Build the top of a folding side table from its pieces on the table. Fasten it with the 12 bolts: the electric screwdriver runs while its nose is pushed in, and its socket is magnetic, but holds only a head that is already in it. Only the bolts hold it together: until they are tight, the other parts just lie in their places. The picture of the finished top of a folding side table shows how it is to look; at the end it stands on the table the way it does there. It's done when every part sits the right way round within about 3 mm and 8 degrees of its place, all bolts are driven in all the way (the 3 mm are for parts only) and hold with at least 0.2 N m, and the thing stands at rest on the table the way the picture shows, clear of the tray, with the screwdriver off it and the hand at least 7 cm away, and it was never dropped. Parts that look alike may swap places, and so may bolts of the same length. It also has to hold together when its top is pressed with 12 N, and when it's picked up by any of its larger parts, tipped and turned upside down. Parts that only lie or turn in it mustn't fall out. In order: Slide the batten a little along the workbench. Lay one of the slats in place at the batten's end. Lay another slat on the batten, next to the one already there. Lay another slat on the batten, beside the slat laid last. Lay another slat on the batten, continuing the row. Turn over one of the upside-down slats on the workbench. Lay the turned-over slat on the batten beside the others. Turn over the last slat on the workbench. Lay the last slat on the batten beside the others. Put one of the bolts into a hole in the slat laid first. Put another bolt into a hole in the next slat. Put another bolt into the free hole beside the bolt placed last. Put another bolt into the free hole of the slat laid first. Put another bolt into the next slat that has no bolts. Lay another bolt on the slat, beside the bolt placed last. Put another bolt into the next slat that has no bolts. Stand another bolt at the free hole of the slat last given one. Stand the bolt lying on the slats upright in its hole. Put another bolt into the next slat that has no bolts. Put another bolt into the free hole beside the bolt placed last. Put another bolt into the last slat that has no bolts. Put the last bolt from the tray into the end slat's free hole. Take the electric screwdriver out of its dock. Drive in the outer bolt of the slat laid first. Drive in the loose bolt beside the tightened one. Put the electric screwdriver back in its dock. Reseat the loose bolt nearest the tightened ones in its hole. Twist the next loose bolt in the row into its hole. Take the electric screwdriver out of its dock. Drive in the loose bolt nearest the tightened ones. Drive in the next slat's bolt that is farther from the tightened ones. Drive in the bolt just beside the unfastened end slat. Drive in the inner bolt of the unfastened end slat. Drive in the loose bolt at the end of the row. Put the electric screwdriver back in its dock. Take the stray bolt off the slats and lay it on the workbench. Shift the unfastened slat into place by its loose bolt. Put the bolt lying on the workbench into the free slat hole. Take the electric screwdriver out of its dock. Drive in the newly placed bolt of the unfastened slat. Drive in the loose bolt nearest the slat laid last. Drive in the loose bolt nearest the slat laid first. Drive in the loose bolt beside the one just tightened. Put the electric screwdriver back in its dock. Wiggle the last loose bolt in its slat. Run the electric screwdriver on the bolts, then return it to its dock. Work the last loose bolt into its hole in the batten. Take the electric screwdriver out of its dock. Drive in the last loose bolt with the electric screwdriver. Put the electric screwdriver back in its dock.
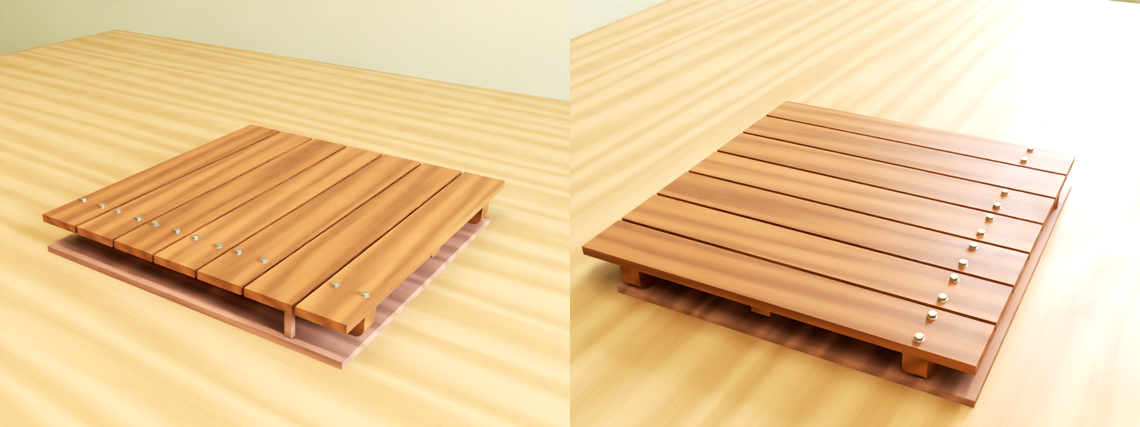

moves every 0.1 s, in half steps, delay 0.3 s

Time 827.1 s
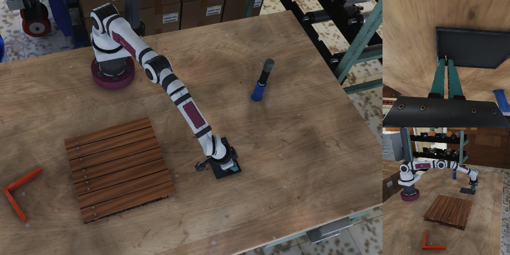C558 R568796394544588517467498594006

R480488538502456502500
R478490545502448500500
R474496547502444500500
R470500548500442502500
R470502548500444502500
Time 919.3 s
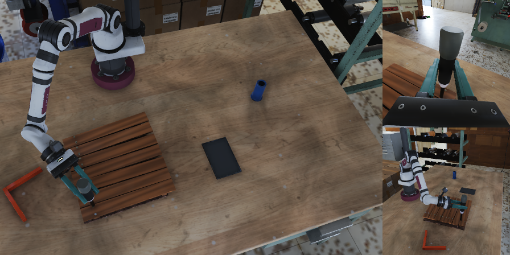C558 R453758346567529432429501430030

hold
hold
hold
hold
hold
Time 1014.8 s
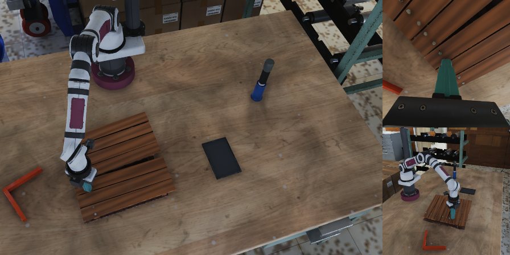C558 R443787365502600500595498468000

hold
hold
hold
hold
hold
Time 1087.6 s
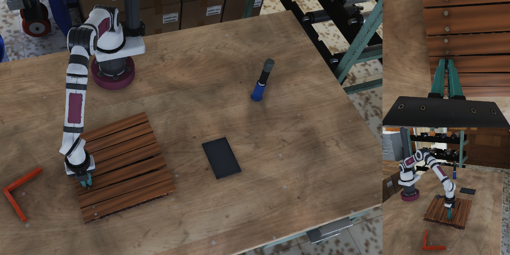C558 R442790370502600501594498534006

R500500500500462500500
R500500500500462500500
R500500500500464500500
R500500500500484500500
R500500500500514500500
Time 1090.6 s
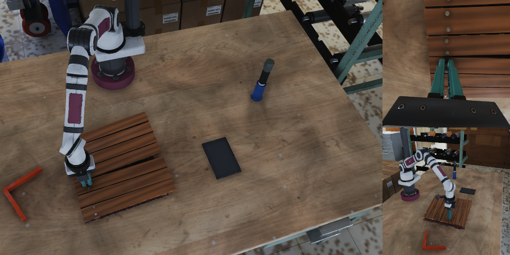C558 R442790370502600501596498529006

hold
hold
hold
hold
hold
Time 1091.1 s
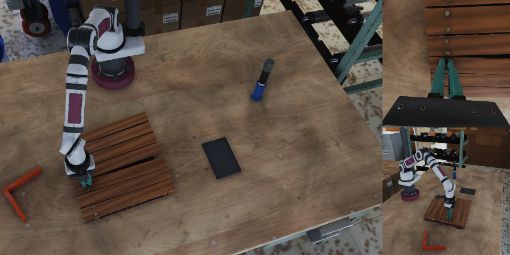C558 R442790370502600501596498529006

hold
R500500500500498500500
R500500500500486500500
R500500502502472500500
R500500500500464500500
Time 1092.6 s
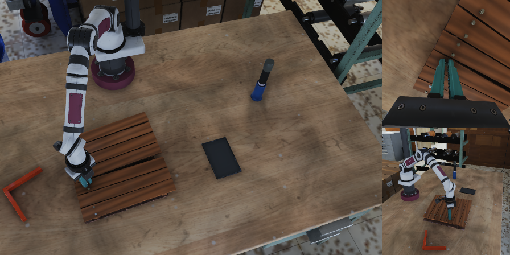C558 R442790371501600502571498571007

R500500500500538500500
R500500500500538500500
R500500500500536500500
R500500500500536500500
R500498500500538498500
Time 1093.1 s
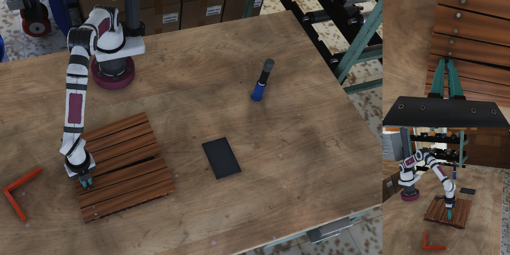C558 R442790371502600501591498542007

R500500500500538498500
R500500500500536500500
R500500500500536500500
R500498500500534500500
R500500500500508500500
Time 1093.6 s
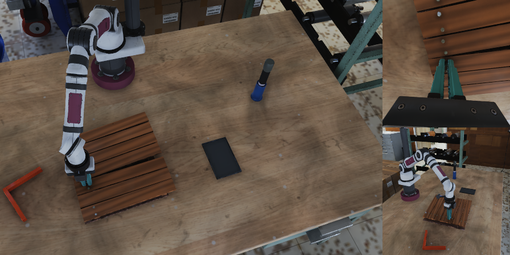C558 R442790370503600501600497508007

R500500500500480500500
R500500500500466500500
R500500500500462500500
R500500500500462500500
R500498500500464500500
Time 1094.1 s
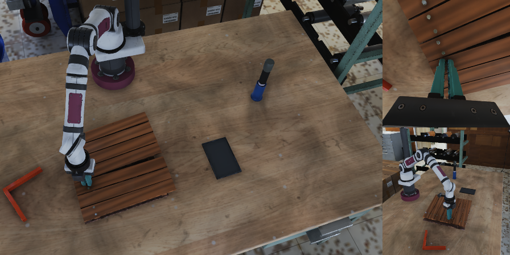C558 R442790371502600500600497502006

R500498500500478500500
R500500500500492500500
hold
hold
hold
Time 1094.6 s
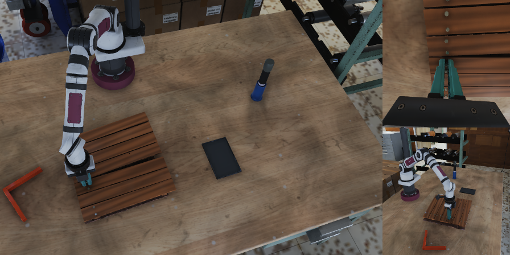C558 R442790371502600501596497529006

hold
hold
hold
hold
hold
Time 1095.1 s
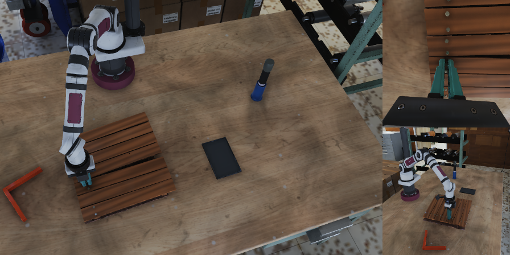C558 R442790371502600501595498530006

hold
hold
hold
hold
hold
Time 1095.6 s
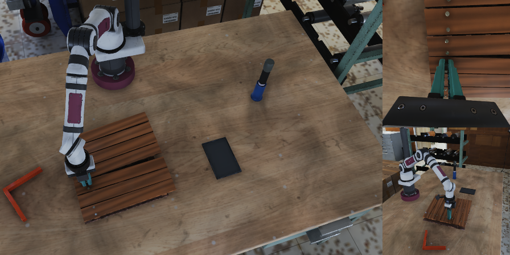C558 R442790371502600501595498530006

hold
hold
hold
hold
hold
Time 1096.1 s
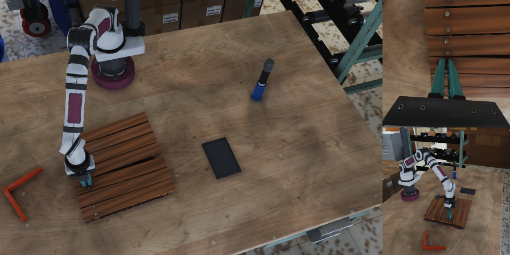C558 R442790371502600501595498530006

hold
hold
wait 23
R500498500
R500496500
hold
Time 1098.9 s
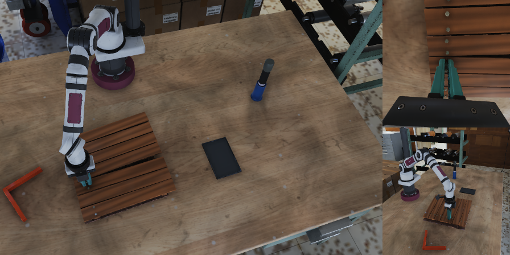C558 R442790371502600501596497530006

R500498500
hold
hold
hold
hold
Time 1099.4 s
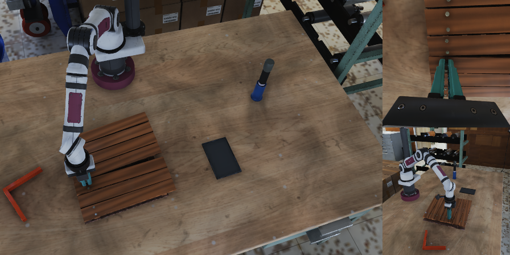C558 R442789371502600501596498530006

hold
hold
hold
hold
hold
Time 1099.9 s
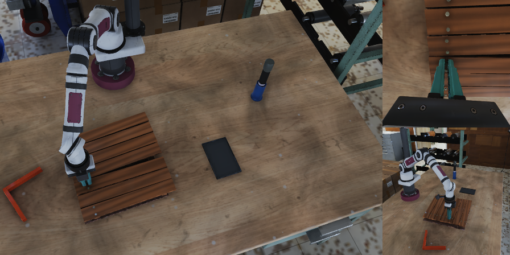C558 R442789371502600501595498530006

hold
hold
hold
hold
hold
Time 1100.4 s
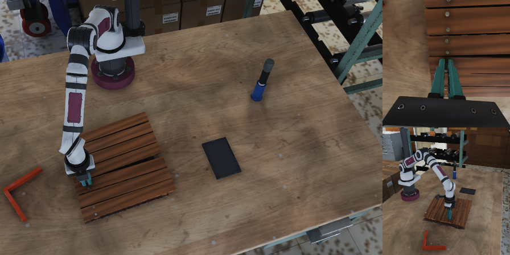C558 R442789371502600501595497530006

hold
hold
hold
hold
hold
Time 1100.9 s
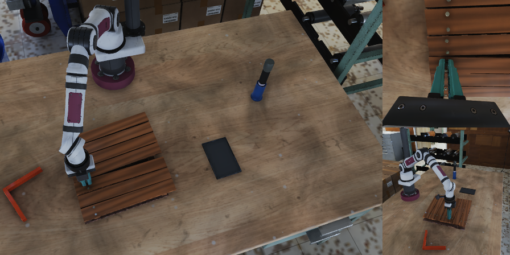C558 R442789371502600501595498530006

hold
hold
hold
hold
hold
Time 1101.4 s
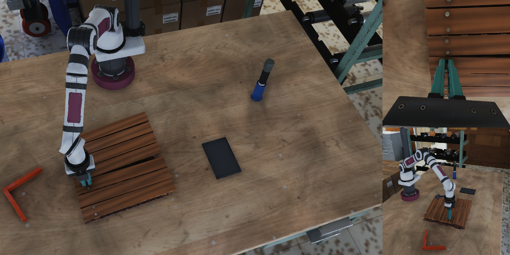C558 R442789371502600501595498530006

hold
hold
hold
hold
hold
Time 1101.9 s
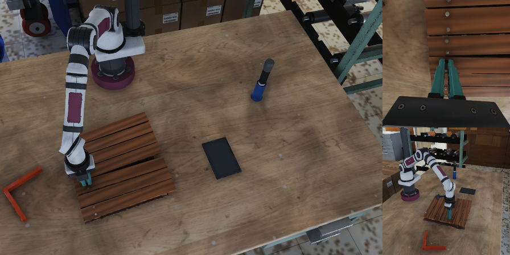C558 R442789371502600501595498530006

hold
hold
hold
hold
hold
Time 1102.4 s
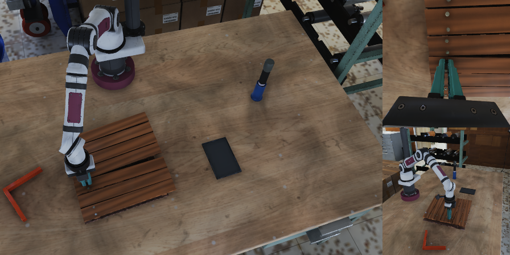C558 R442789371502600501595498530006

hold
hold
hold
hold
hold
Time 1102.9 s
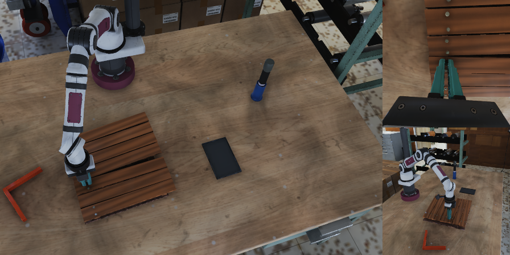C558 R442789371502600501595498530006

hold
hold
hold
hold
hold
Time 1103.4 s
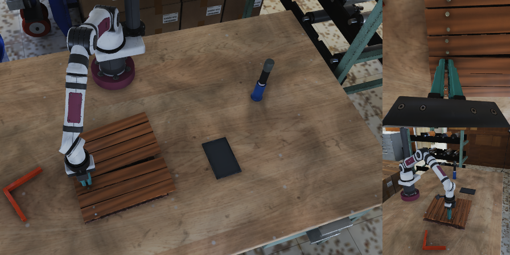C558 R442789371502600501595498530006

hold
hold
hold
hold
hold
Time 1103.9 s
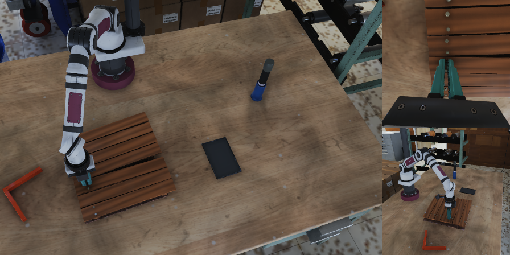C558 R442789371502600501595498530006

hold
hold
hold
hold
hold
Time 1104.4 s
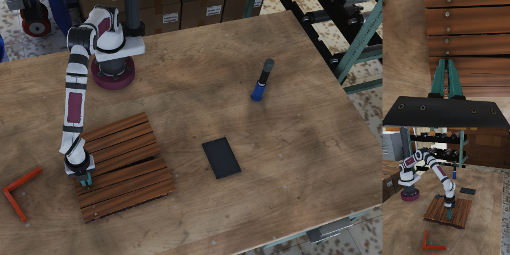C558 R442789371502600501595498530006

hold
hold
hold
hold
hold
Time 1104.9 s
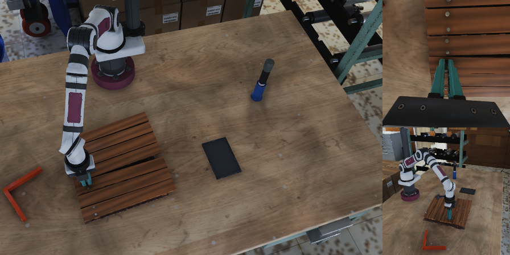C558 R442789371502600501596498530006

hold
hold
hold
hold
hold
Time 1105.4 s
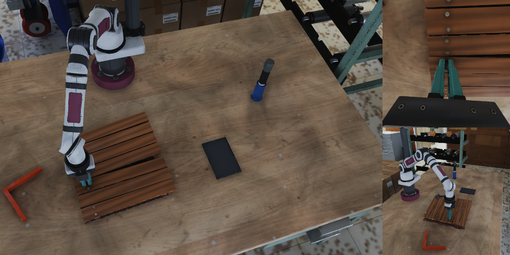C558 R442789371502600501595498530006

hold
hold
hold
hold
hold
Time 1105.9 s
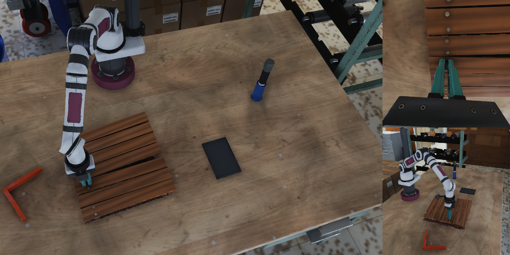C558 R442789371502600501595498530006

hold
R500502500
R500504500
hold
R500502500
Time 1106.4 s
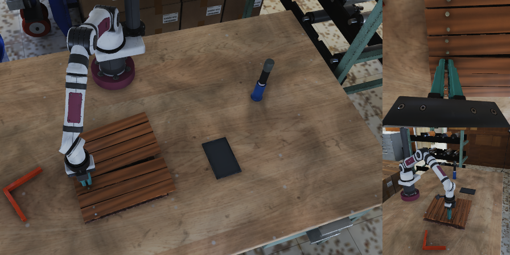C558 R442789371502600501595498530006

hold
hold
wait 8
R500502500500490500500
R500502500500474500500
R500502500500464500500
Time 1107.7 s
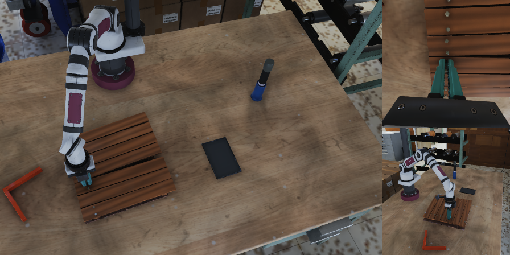C558 R442790371502600501595498530006

R500502500500462500500
R500502500500462500500
R500502498500464500500
R500502498500464500500
R500502500498464500500
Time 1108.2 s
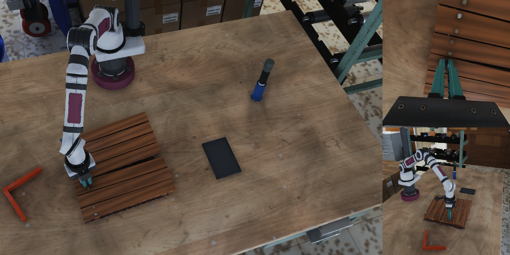C558 R442790371502600502582497557006

R500502500498484500500
R500502500500514500500
R500502500502532500500
R500502500500536500500
R500502500500538500500
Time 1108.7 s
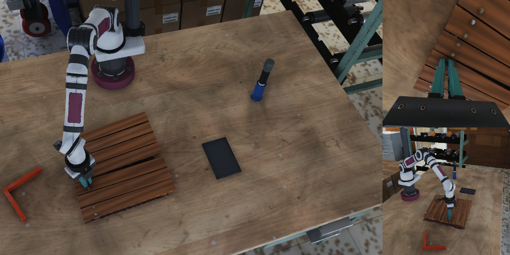C558 R442790371502600501572498569006

R500502500500538500500
R500502500500538500500
R500502500500538500500
R500502500500538500500
R500502502500538500500
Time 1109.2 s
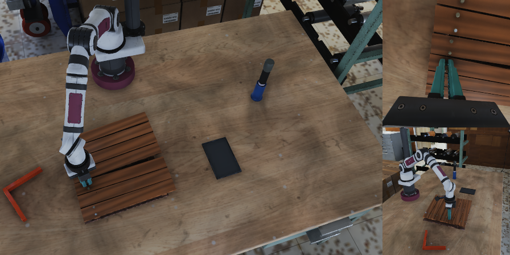C558 R442790370502600501591498541006

R500502502500538500500
R500502500500538500500
R500502500502538500500
R500502500500536498500
R500502500500514498500
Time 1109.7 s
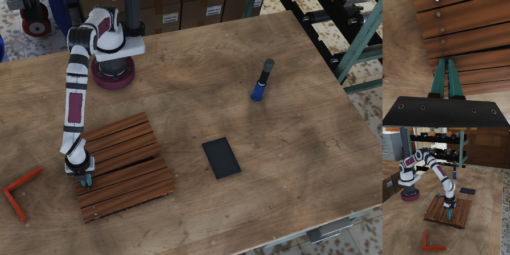C558 R442790370502600500600498507006

R500502500500486500500
R500502500500468500500
R500502500500462500500
R500502500500462500500
R500502500500462500500
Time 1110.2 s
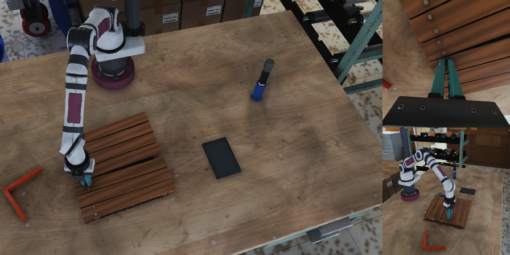C558 R442790370503600500600497504006

R500502500500474500500
R500502500500488500500
hold
hold
hold
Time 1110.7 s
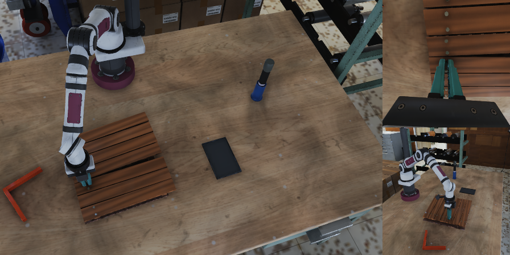C558 R442790371503600501596497529006

hold
hold
hold
hold
hold
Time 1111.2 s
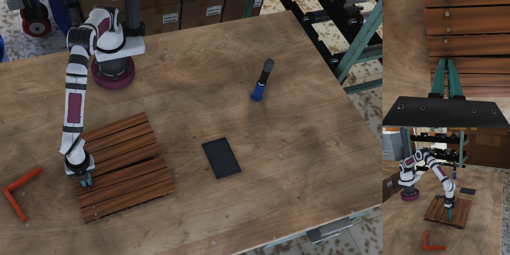C558 R442790371503600501596497529006

hold
hold
hold
hold
hold
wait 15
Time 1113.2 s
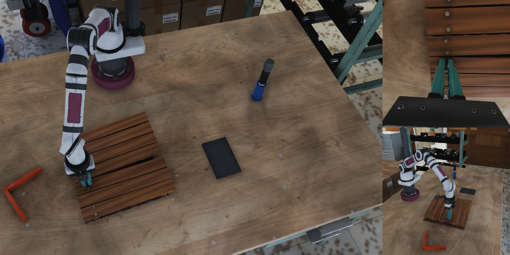C558 R442790371503600501596497529006

hold
hold
hold
hold
hold
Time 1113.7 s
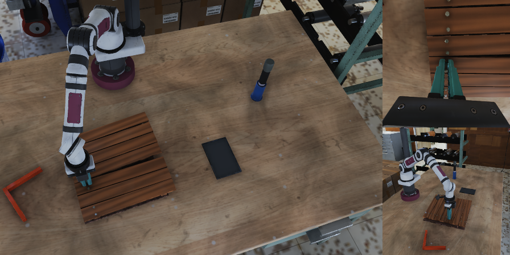C558 R442790371503600501596497529006

hold
hold
R500502500500500502500
R500502500499500504500
R500502500497500507500
